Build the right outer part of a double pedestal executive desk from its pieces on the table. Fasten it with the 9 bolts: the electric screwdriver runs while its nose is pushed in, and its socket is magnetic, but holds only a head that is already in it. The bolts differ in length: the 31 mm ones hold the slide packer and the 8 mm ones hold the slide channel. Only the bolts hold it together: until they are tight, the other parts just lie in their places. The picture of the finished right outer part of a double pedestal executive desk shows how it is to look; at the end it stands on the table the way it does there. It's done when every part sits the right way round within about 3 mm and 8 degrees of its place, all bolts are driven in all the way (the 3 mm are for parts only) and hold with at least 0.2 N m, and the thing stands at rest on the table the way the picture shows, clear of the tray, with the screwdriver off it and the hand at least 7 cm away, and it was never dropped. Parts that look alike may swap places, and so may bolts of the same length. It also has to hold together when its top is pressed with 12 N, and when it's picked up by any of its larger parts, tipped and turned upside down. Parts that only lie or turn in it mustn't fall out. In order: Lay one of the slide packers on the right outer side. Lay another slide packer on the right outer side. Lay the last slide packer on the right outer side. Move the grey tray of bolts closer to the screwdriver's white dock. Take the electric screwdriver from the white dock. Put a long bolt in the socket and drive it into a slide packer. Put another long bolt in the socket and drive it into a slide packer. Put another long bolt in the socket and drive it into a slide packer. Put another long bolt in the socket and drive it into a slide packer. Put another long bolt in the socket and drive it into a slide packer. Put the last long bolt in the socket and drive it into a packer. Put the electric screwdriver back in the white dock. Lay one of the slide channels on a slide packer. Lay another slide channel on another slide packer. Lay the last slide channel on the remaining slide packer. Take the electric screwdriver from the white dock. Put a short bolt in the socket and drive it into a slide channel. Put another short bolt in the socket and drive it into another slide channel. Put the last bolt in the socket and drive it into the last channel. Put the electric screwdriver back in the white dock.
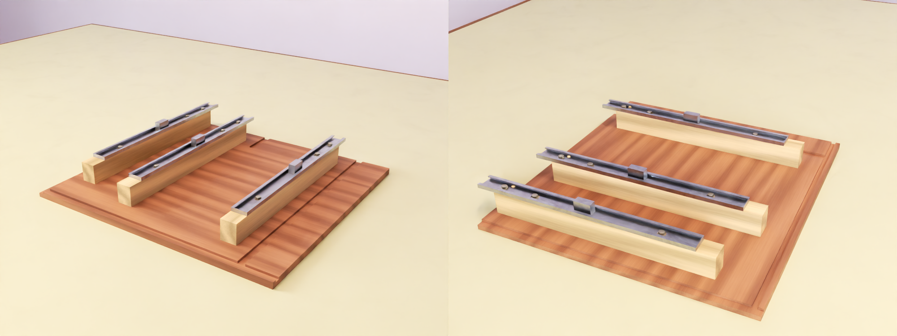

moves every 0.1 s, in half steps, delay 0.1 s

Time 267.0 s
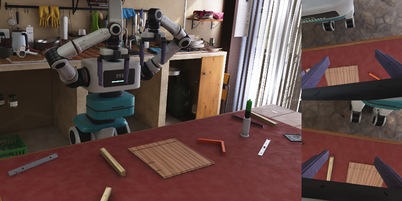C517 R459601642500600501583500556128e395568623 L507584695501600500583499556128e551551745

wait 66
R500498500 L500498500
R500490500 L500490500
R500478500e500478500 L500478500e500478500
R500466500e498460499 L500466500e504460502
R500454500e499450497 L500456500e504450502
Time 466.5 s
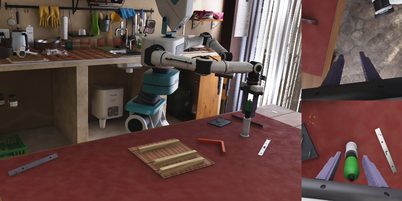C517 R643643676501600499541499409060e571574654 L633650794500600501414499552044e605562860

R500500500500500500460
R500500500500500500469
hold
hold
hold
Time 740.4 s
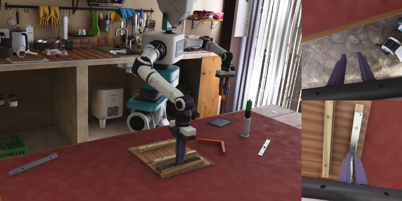C517 R540665568501600501553500415007e495574621 L633649793499600500411499455030e604569862

R500502500498502499500
hold
R501502498499498502500
hold
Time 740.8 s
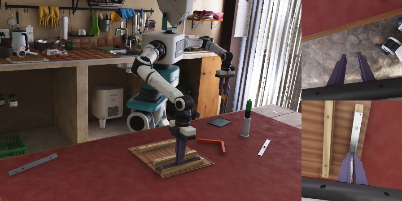C517 R540665568501600500552499415007e494573621 L633649793499600500411499455030e604569862

R502502501500500500500
R501504503
R500506500
hold
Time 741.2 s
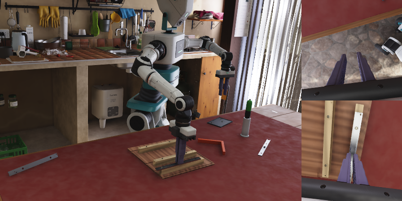C517 R540665568501600500553499415007e494573621 L633649793500600500411499455030e604569862

R500504500
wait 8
R500502500
hold
R499502502
hold
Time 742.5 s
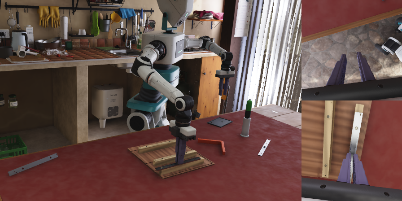C517 R540665568501600500553500415007e494573621 L633649793499600500411499455030e604569862

R499504497500498500500
R501502498
R502502501500502500500
hold
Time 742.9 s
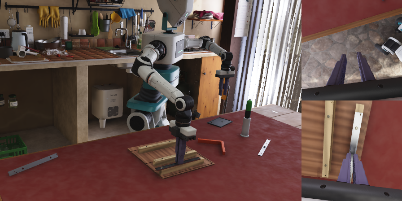C517 R540665568500600500553500415007e494573621 L633649793499600500411499455030e604569862

R498502499500498500500
hold
R503502499500502500500
R503504499
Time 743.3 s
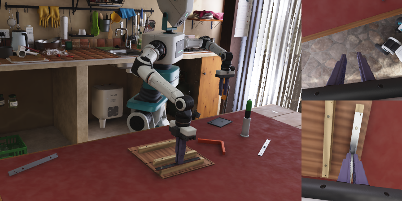C517 R540665568500600500553500415007e494573621 L633649793499600500411499455030e604569862

R503506499500500500500
R502506501
R500504500
hold
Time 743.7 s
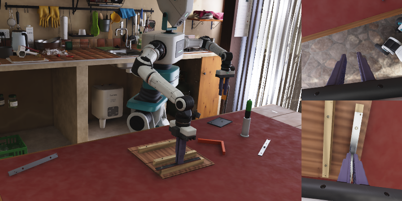C517 R540665568500600500552500415007e494573621 L633649793499600500411499455030e604569862

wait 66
R500504500500500500525
hold
hold
hold
hold
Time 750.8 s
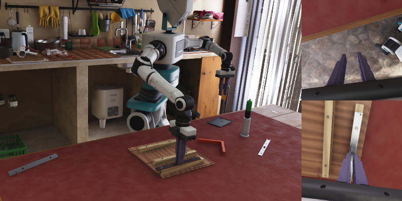C517 R540665568500600500553500415021e494574621 L633649793499600500411499455030e604569862

hold
R500498500
R500490500
R500482500
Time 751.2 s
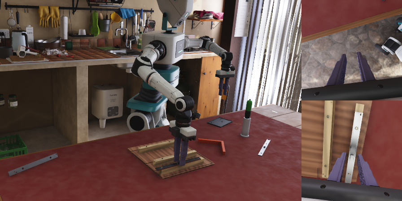C517 R540665568500600500553500415032e494573621 L633649793499600500411499455030e604569862

R498476499
R500474500
R500476500
R500478500
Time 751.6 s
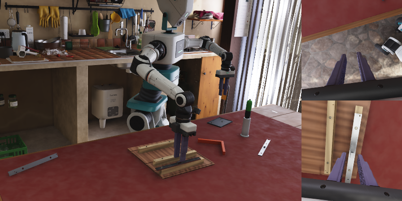C517 R540659568500600500553499415032e492571621 L633649793499600500411499455030e604569862

hold
R500496500
hold
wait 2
B497500498
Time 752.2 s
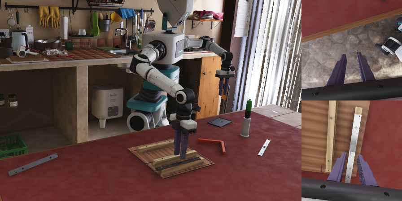C517 R540658568500600500553500415032e492571622 L633649793499600500411499455030e604569862

R489500500 L502500495500502500500 B488500491
R470500498500504500500 L504500482500506500500 B475500480
R448500494501508498500 L502498470501508498500 B462501469
R439500494501508498500 L503496464501508498500 B452502461
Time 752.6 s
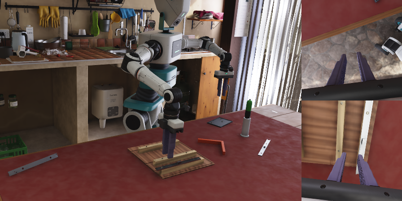C517 R514658569500600500545500411032e472569627 L626650786499600500407499464030e603569856

R444498497500508500500 L504498467500508500500 B444502456
R456498500500506500500 L503500473500506500500 B440503452
R469500501 L500498480 B440503452
R486500502500502500500 L500498489498502499500 B444503454
